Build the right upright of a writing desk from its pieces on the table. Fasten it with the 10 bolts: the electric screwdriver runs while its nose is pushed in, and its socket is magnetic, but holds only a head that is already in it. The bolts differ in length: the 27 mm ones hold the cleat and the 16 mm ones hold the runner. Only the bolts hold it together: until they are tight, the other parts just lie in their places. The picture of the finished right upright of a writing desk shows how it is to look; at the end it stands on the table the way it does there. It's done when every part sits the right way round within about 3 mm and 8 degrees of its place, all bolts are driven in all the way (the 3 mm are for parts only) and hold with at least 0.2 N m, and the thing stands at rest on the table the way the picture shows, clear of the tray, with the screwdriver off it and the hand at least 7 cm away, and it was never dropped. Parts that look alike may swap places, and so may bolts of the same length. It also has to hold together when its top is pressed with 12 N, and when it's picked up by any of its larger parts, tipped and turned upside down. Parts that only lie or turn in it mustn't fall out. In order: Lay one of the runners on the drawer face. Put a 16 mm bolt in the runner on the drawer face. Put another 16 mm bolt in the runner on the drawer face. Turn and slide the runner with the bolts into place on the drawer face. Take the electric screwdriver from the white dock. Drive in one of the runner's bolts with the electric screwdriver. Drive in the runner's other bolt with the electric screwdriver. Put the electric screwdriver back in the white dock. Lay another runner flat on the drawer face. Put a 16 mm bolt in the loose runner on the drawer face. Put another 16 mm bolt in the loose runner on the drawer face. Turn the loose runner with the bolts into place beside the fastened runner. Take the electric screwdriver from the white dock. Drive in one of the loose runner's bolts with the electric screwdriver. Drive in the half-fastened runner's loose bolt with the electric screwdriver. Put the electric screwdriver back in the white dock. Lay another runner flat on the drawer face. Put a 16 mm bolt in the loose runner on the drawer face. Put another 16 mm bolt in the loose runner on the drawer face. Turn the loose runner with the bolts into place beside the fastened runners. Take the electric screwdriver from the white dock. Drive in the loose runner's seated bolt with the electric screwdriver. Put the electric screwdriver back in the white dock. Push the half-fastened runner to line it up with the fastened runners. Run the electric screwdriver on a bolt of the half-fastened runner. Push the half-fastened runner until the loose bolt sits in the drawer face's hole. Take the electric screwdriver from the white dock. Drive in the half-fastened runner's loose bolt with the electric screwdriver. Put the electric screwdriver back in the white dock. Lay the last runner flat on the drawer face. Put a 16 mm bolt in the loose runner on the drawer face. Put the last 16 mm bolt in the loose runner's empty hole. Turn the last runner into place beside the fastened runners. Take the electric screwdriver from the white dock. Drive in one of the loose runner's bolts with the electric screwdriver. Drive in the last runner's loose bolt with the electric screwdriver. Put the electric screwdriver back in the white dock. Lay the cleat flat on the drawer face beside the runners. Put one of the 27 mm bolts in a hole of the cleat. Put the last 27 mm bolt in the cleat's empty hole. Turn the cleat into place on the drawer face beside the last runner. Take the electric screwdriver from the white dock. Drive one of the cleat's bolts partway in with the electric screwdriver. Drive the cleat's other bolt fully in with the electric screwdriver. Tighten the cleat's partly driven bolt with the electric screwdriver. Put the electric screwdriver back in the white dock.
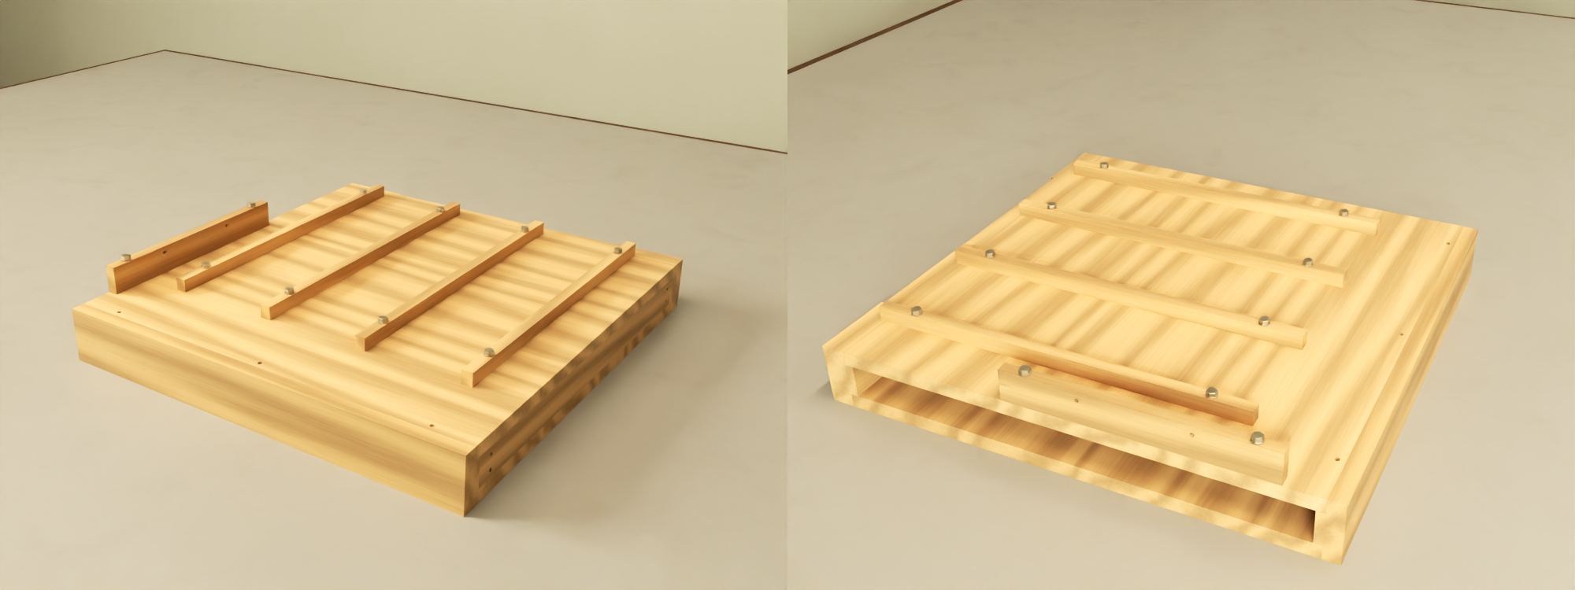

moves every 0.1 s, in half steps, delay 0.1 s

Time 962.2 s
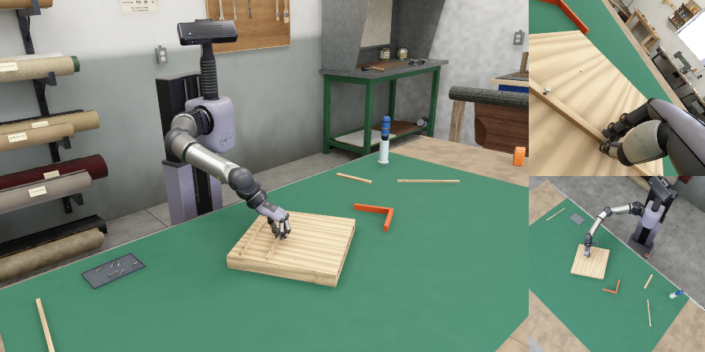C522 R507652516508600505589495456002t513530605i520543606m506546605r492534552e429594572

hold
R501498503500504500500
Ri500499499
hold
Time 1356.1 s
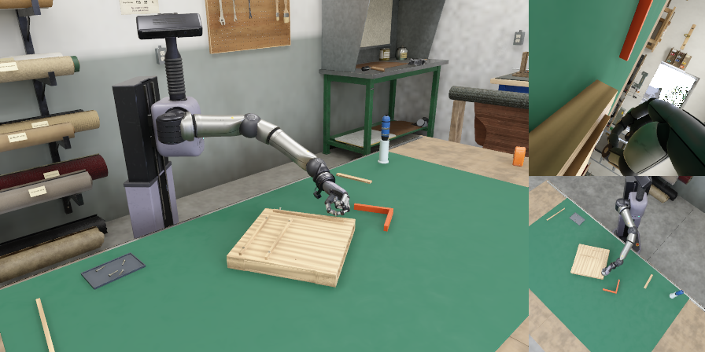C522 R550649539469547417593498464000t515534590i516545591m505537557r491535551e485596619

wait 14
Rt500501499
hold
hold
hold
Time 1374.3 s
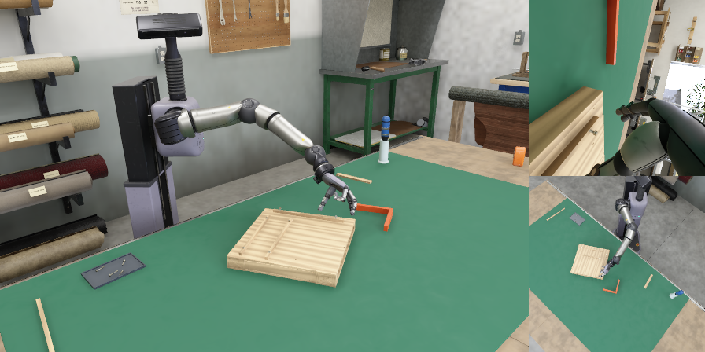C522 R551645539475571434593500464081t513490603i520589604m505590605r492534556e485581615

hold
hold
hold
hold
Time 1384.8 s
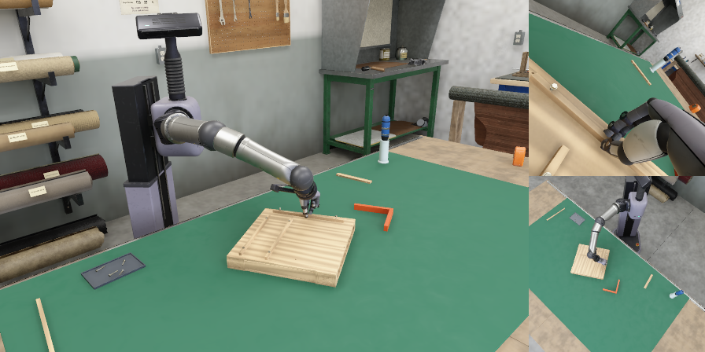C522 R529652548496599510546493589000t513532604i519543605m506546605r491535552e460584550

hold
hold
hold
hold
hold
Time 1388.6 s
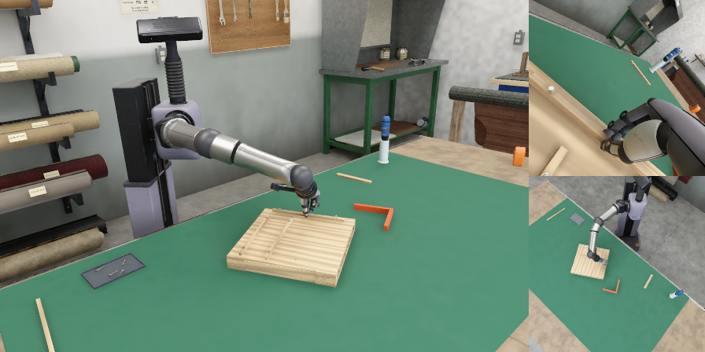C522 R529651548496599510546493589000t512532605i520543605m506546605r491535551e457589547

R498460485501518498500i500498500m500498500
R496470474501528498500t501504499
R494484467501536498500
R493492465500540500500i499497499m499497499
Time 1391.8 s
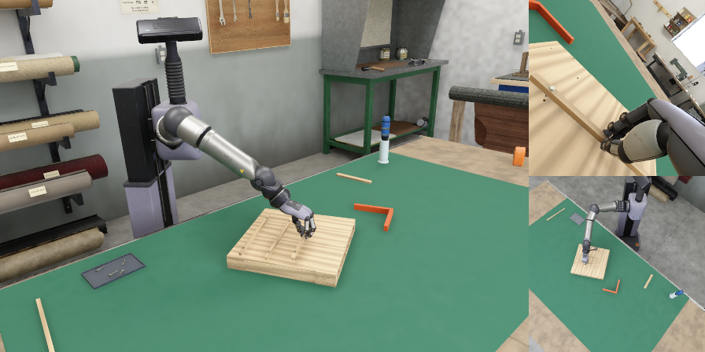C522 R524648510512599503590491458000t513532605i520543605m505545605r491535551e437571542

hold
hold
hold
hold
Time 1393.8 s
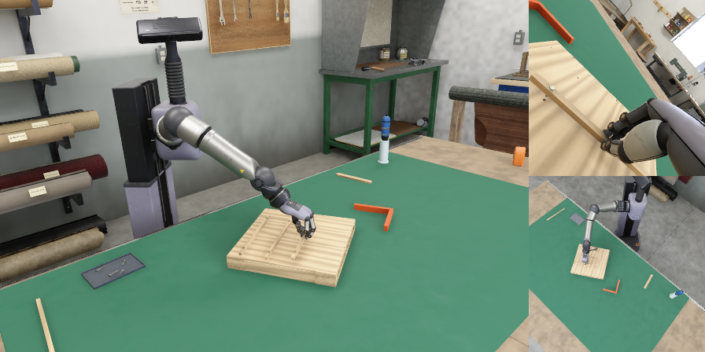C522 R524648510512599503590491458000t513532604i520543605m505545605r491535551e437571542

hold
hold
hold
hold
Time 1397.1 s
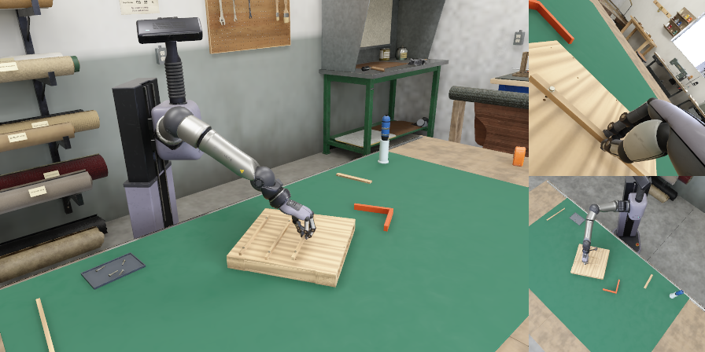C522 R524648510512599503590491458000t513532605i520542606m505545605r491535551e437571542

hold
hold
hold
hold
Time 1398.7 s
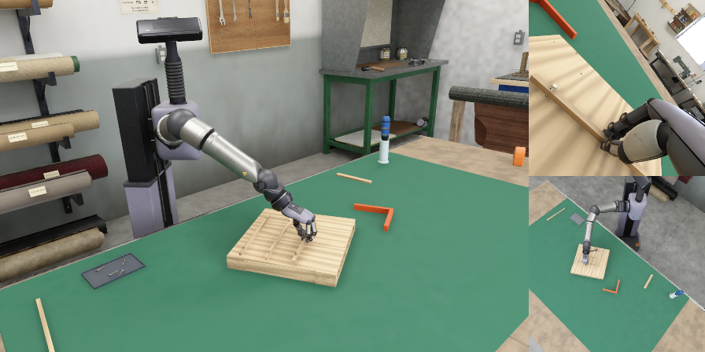C522 R525651509509600503590493458000t513532604i520543606m505546605r491535552e439572542

hold
hold
Rt500502500
hold
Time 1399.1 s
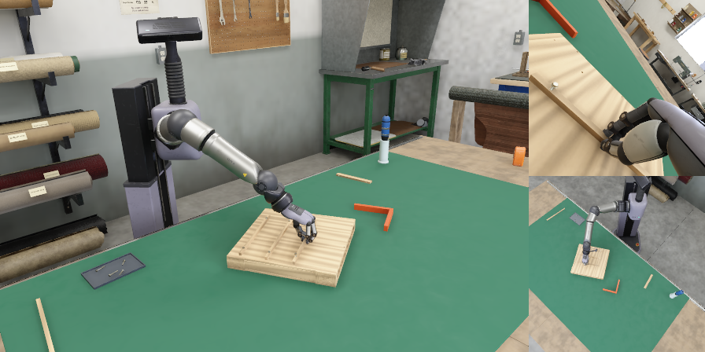C522 R525652509509600503590493458000t513532604i520543605m505545605r492534553e440573542

hold
hold
hold
hold
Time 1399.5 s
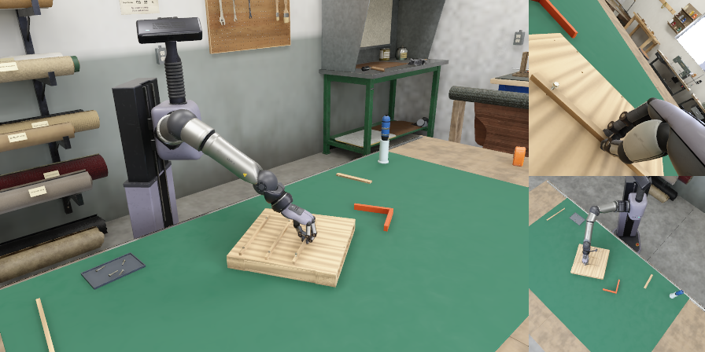C522 R525652509509600503590493458000t513532604i520543605m505545605r492534553e440573542

hold
hold
hold
hold
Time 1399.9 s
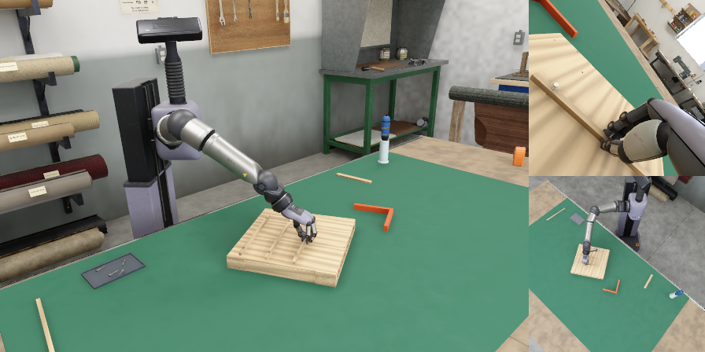C522 R525652509509600503590493458000t513532604i520543606m505545605r492534553e440573542

hold
hold
hold
hold
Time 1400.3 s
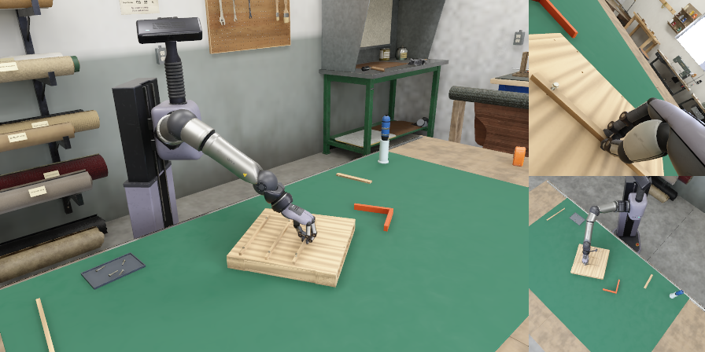C522 R525652509509600503590493458000t513533604i520543605m505545605r492534553e440573542

hold
hold
hold
hold
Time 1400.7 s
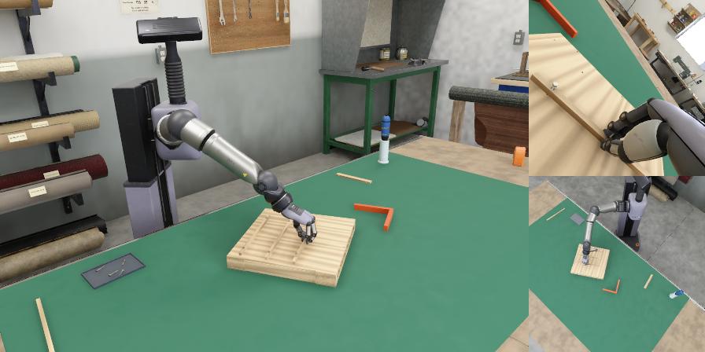C522 R525652509509600503590493458000t513533604i520543605m505545605r492534553e440573542

hold
hold
hold
hold
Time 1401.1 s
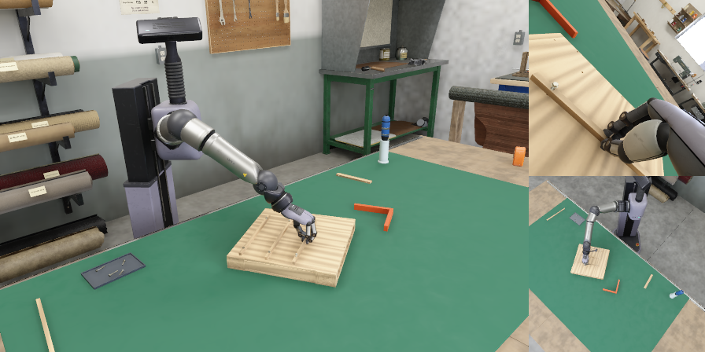C522 R525652509509600503590493458000t513533604i520543605m505545605r492534553e440573542

hold
hold
hold
hold
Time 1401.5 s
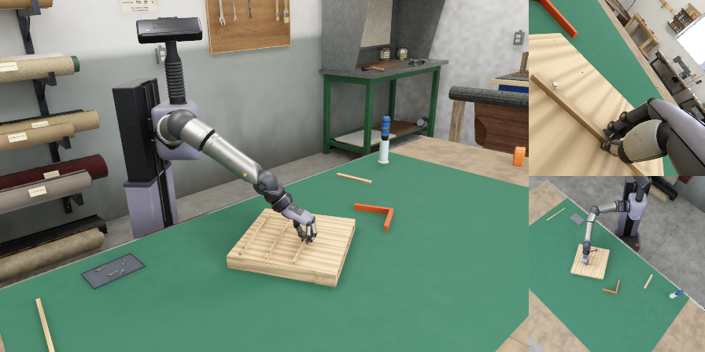C522 R525652509509600503590493458000t513533604i520543605m505545605r492534553e440573542

hold
hold
hold
hold
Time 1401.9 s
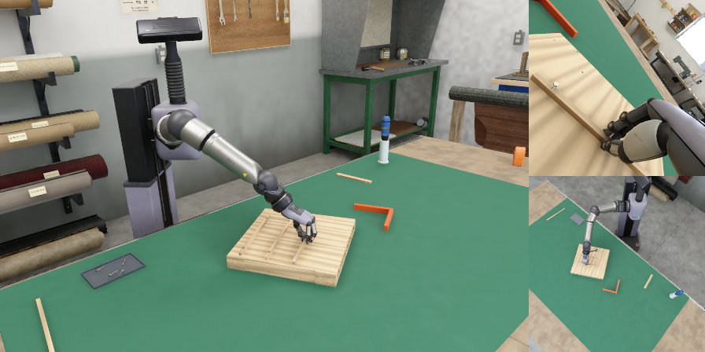C522 R525652509509600503590493458000t513533604i520543606m505545605r492534553e440573542

hold
hold
hold
hold
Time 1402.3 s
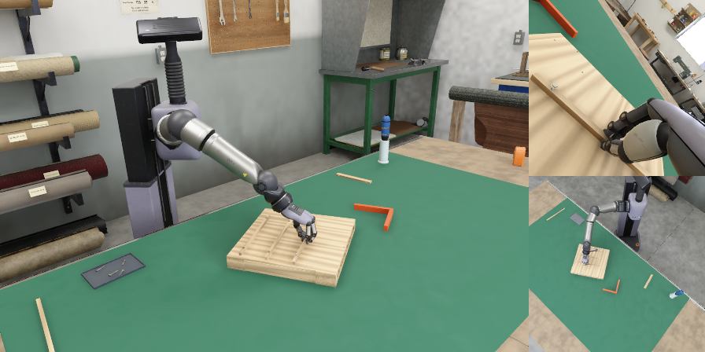C522 R525652510509600503590493458000t513533604i520543605m505545605r492534553e440573542

hold
hold
hold
hold
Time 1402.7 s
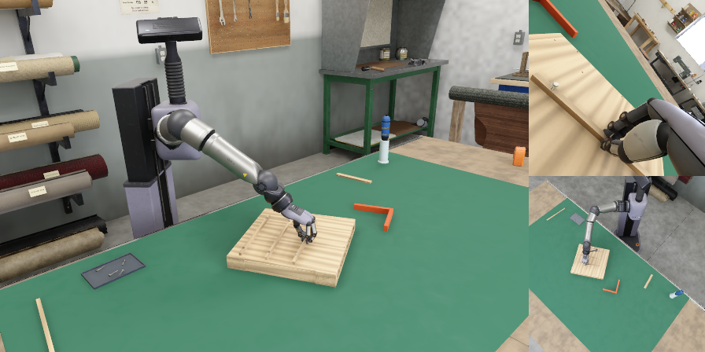C522 R525652510509600503590493458000t513533604i520543605m505545605r492534553e440573542

hold
hold
hold
hold
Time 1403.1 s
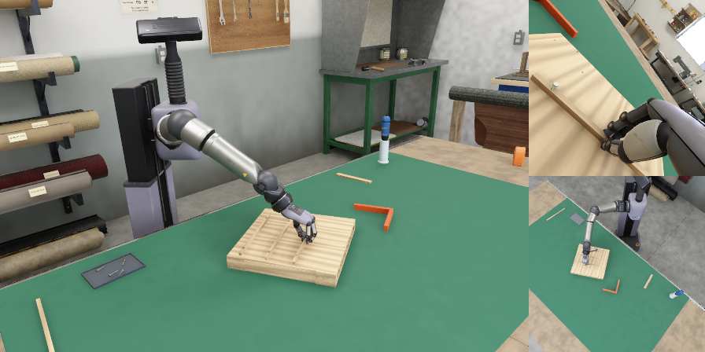C522 R525652510509600503590493458000t513533604i520543605m505545605r492534553e440573542

hold
hold
hold
hold
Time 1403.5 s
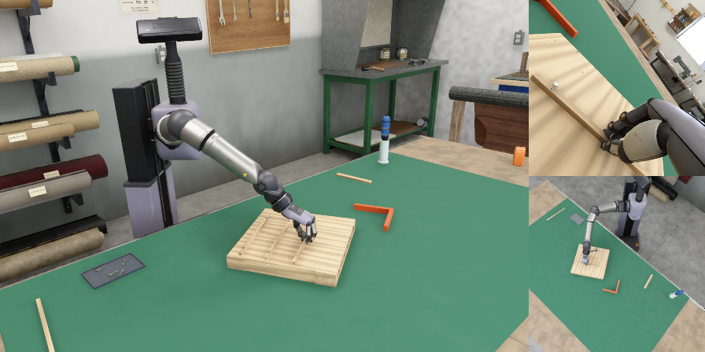C522 R525652510509600503590493458000t513533604i520543606m505545605r492534553e440573542

hold
hold
hold
hold
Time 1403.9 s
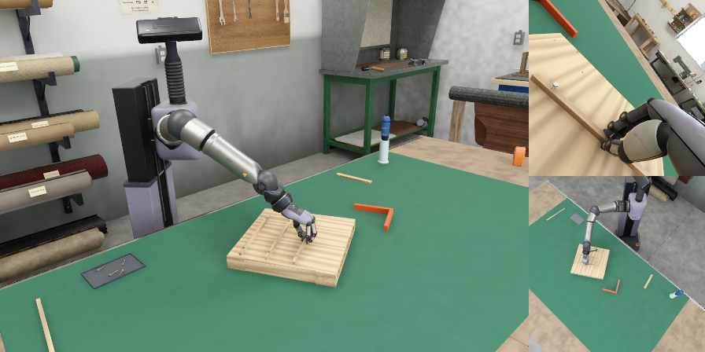C522 R525652510509600503590493458000t513533604i520543605m505545605r492534553e440573542

hold
hold
hold
hold
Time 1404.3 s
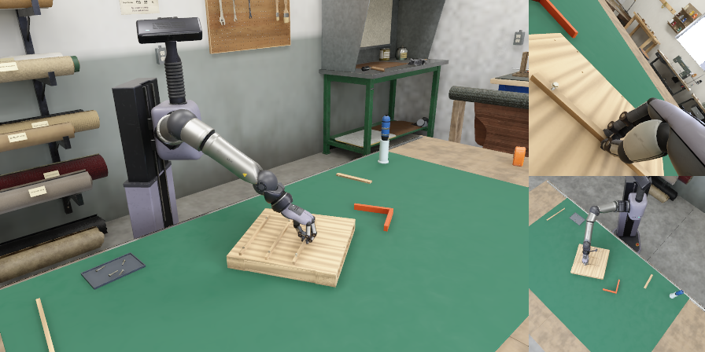C522 R525652510509600503590493458000t513533604i520543605m505545605r492534553e440573542

hold
hold
hold
hold
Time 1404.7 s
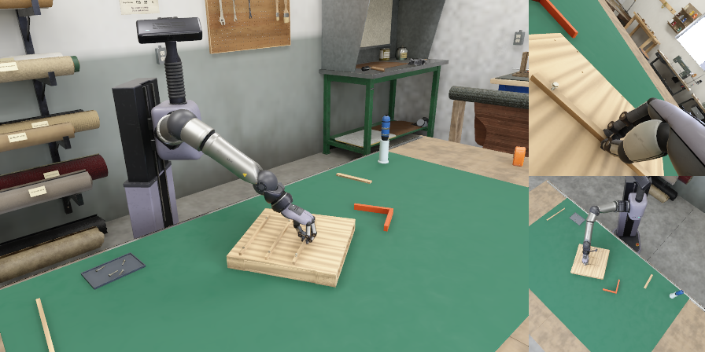C522 R525652510509600503590493458000t513533604i520543605m505545605r492534553e440573542

hold
hold
R499502502500498500500
R497502503
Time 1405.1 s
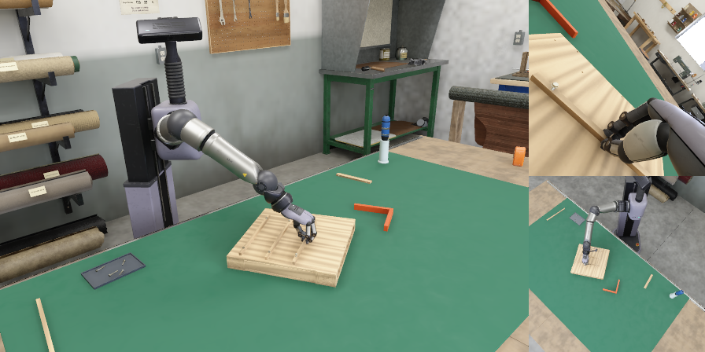C522 R525652510509600503590493458000t513533604i520543605m505545605r492534553e440573542

hold
R497502503500498500500
hold
hold
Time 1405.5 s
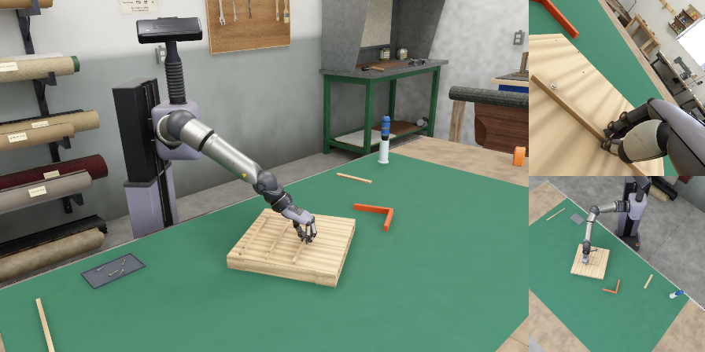C522 R525652510509600504591493459000t513533604i520543606m505545605r492534553e439573542

hold
hold
hold
hold
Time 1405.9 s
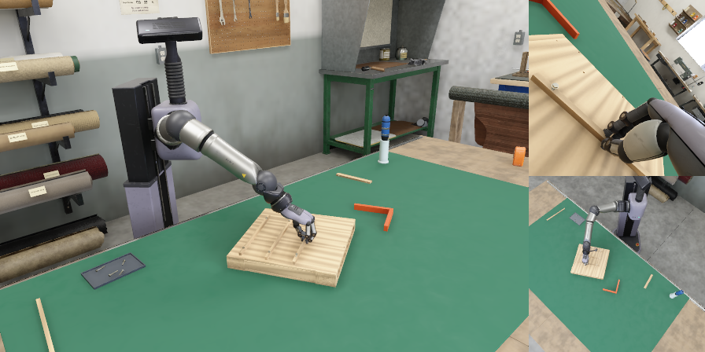C522 R525652510509600504591493459000t513533604i520543606m505545605r492534553e439573541

hold
hold
hold
hold
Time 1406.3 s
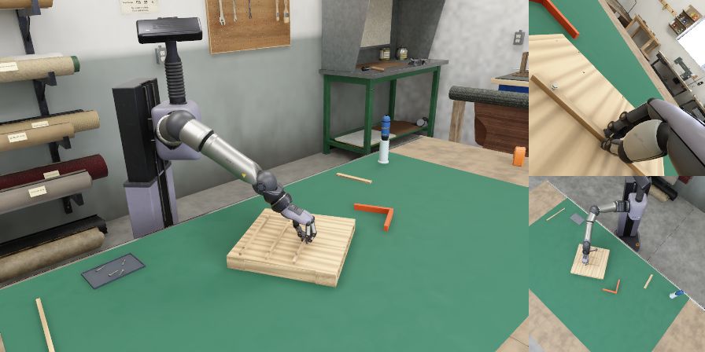C522 R525652510509600504591493459000t513533604i520543606m505545605r492534553e439573541

hold
hold
hold
hold
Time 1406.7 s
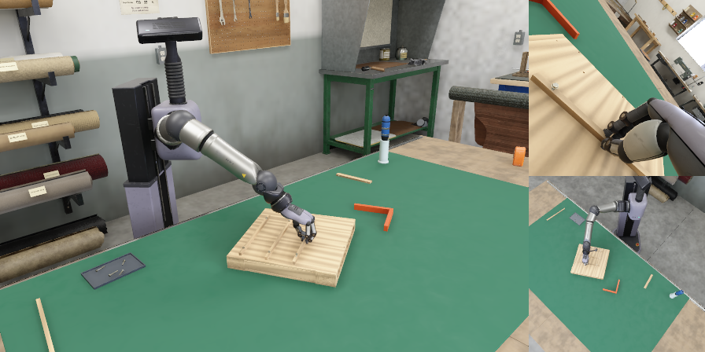C522 R525652510509600504591493459000t513533604i520543606m505545605r492534553e439573541

hold
hold
hold
hold
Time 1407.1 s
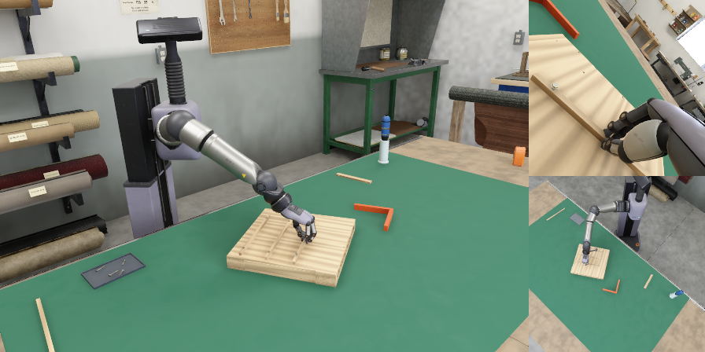C522 R525652510509600504591493459000t513533604i520543606m505545605r492534553e439573541

hold
hold
hold
hold
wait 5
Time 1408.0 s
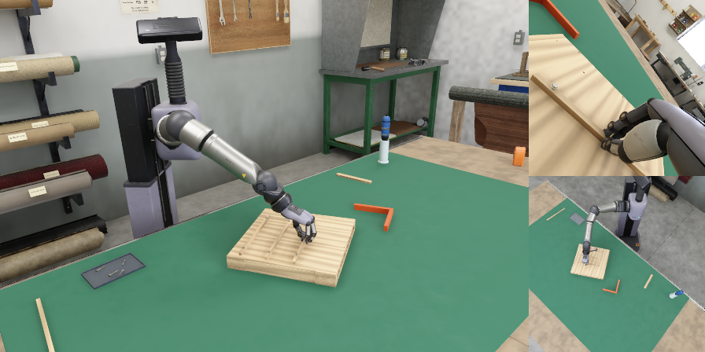C522 R525652510509600504591493459000t513533604i520543606m505545605r492534553e439573541

hold
hold
hold
hold
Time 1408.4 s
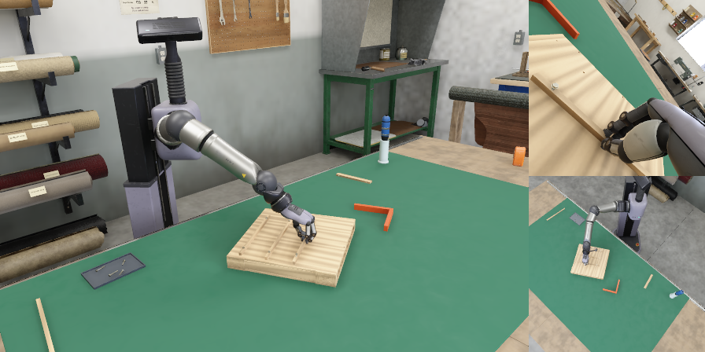C522 R525652510509600504591493459000t513533604i520543606m505545605r492534553e439573541

hold
hold
hold
hold
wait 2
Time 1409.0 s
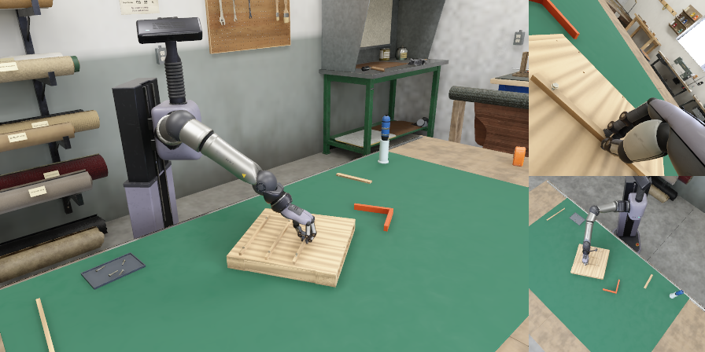C522 R525652510509600504591493459000t513533604i520543606m505545605r492534553e439573541

hold
hold
hold
hold
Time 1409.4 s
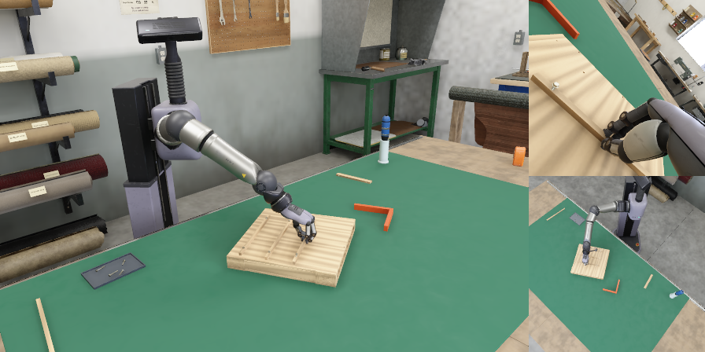C522 R525652510509600504591493459000t513533604i520543606m505545605r492534553e439573541

hold
hold
hold
hold
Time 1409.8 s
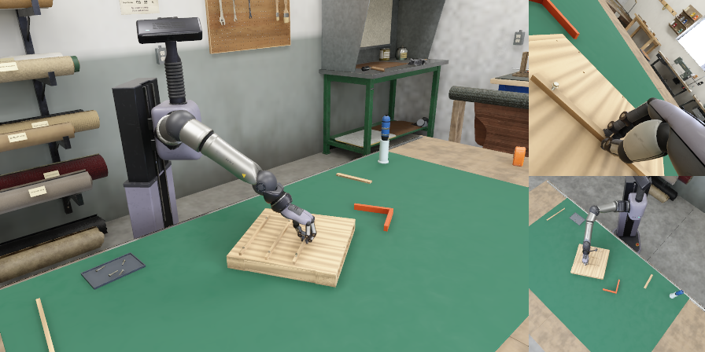C522 R525652510509600504591493459000t513533604i520543606m505545605r492534553e439573541

hold
hold
hold
hold
